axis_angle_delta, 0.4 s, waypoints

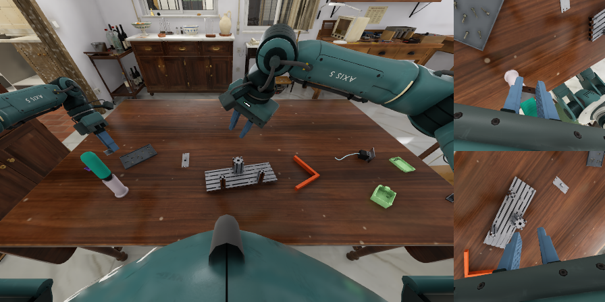R 453 -32 285, 22 24 -94, 54 77 33, 27. L 504 410 165, -28 -38 -88, -44 -77 47, 22. Base. Head 0 45. Camera 111 0 542, 71 0 -71, 0 -100 0

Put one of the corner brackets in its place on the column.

right position: 0.4 1.8 -2.4; rotation: -0.21 -0.20 0.96 4.0
left position: 3.2 -15.2 3.5; rotation: -0.75 0.62 0.22 12.0; gripper: 0.0
